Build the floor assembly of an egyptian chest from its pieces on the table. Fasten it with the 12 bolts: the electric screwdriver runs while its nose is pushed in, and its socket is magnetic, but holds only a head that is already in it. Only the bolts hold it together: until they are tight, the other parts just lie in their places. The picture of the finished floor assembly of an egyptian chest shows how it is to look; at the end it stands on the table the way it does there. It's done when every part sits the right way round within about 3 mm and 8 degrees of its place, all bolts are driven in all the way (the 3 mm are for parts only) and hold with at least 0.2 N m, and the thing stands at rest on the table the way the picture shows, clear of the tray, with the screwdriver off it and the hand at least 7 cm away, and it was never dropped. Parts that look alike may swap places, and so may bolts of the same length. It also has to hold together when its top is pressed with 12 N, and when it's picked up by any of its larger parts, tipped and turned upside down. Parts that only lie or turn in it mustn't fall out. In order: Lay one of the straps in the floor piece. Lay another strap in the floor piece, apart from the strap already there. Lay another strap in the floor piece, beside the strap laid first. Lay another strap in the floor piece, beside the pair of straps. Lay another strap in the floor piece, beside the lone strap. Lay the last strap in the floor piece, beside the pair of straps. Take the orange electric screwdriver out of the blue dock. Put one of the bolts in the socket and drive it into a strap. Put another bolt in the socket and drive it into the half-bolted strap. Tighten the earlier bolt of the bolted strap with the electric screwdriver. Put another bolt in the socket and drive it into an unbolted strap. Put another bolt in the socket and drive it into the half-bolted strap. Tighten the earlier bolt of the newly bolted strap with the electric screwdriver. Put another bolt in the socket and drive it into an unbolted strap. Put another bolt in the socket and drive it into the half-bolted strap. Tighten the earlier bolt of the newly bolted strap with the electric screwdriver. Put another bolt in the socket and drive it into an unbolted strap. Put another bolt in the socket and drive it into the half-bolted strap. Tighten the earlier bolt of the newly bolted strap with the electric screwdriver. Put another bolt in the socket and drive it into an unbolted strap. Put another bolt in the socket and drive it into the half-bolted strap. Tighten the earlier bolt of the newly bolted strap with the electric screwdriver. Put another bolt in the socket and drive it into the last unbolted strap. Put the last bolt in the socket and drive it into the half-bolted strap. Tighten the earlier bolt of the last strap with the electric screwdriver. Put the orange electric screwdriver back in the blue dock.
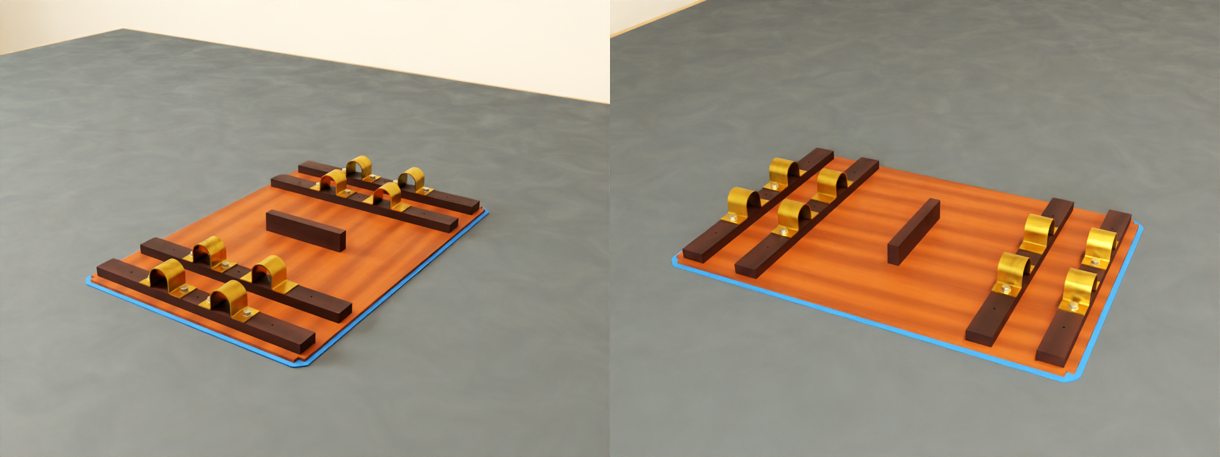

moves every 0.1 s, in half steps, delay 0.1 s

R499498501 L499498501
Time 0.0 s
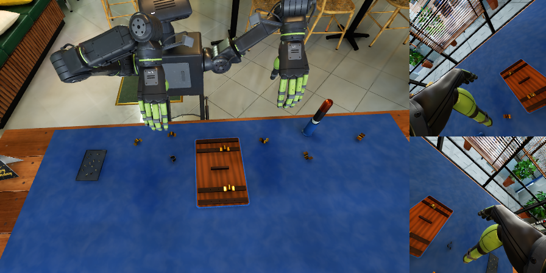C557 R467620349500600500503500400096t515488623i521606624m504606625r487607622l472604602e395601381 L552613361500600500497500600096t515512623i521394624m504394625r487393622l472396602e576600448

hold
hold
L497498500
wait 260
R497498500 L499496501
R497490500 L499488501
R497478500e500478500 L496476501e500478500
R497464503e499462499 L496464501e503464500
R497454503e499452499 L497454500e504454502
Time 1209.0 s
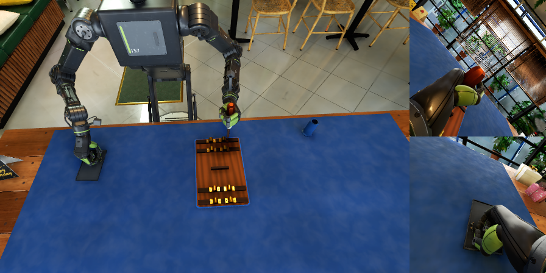C557 R375707353524597493474500403000t517539606i519553608m506543574r490540566l479539559e326665444 L509655363429495430430512570000t535436602i520463568m505464568r491468564l478470561e533669488

Rt500500499i500499499
Rm500501499r500500499l500500499
Rm500501498r500501498l500500498
Ri500498500m500500498 Lm500490491
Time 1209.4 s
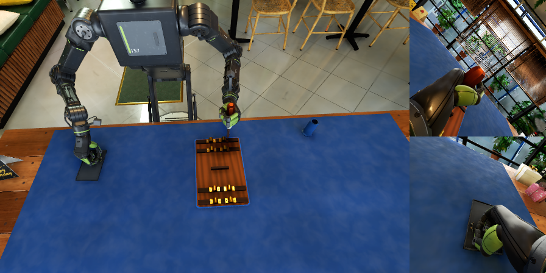C557 R375707353524597493474500403000t517539606i519553607m506544573r490540565l479539559e326665444 L509655363429495430430512570000t535436602i520463568m505464568r490468564l478470561e533669488

Rt500501500m500500498r500500498
Ri500499500
Rr500500499l501500499 Li500490489
hold
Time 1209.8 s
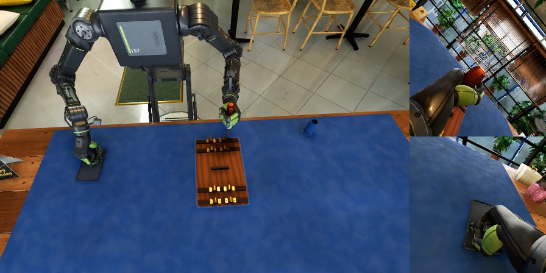C557 R375707353524597493474500403000t517539606i519552608m506544571r490540563l478539557e326665444 L509655363429495430430512570000t535436602i520463568m505464568r490468564l478470561e533669488

Re534534518
Lr499489490
Li501490490
R500500500500500500500
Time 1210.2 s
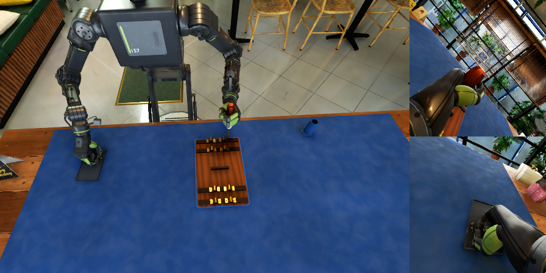C557 R375707353524597493474500403000t517539606i519552608m506544571r490541563l479539557e331669446 L509655363429495430430512570000t535436602i519463568m505464568r491468564l478470561e533669488

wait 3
Li502490489
hold
R499498499
R499496499
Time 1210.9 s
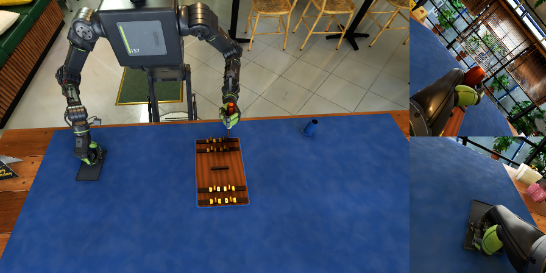C557 R375707353524597494474500403000t517539606i519552608m506544571r490541563l479539557e330669446 L509655363429495430430512570000t535436602i520463568m505464568r491468564l478470561e533669488

R500494500
R500494500
Lr499489489
hold
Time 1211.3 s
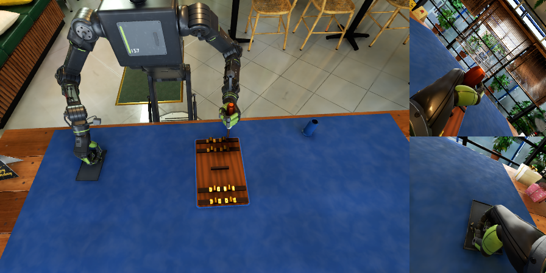C557 R375706353524597493474500403000t517539606i519552608m506544571r490541563l479539557e330669446 L509655363429495430430512570000t535436602i520463568m505464568r491468564l478470561e533669488

hold
Li501490490
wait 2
R500498500t501502499i501498499
R500494500t501504498i501497498m500500498r500501498l500501498
R500490500i501496498m500500497r500500497l500500498
R500486500m500500497r500500497l500500498
R500480500m500500497r500501497l500501498 Lm500490490
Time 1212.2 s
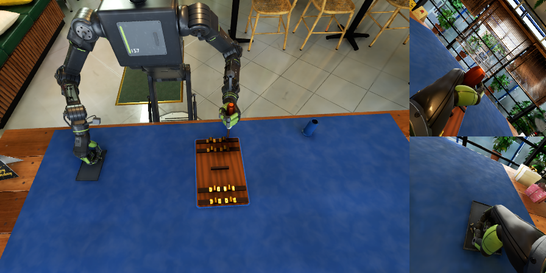C557 R375705353524597493474500403000t518539606i520552608m506544568r490541561l479540555e330669446 L509655363429495430430512570000t535436602i520463568m505464568r491468564l478470561e533669488

R499482499m500500497r500501497l500501498
R499486499m500500497l500501498
Rm500501498r500501498
hold
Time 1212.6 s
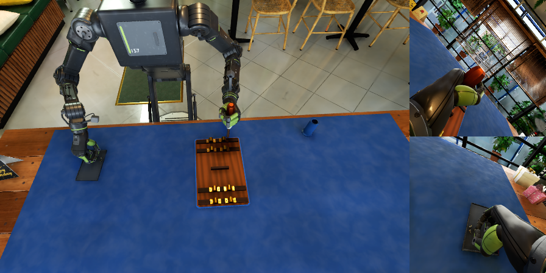C557 R375702353524597493474500403000t518539606i520552608m506544565r490542558l478541552e329668445 L509655363429495430430512570000t535436602i520463568m506464568r491468564l478470561e533669488

hold
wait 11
R504496499499500496500 L500494500
R514492495497498491500 L500488500
R529486489496496482500 L497478497
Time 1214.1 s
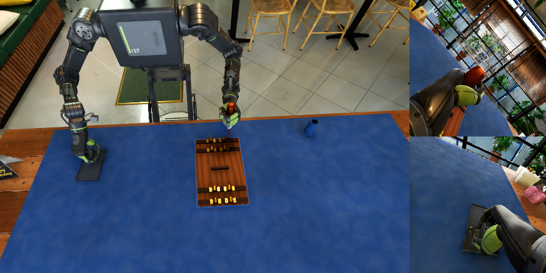C557 R376701353526596493474500403000t518539606i520552608m506545564r490542557l478541552e329668445 L509655363429495430430512570000t535436602i520463568m506464568r491468564l478470561e534668487

R541480483495496472500 L493466490
R556474477491494462500 L484452477e541488464
R569468473488492453500 L474444464
R576466469490492449500 L466438452500502500500r499488490e551488421
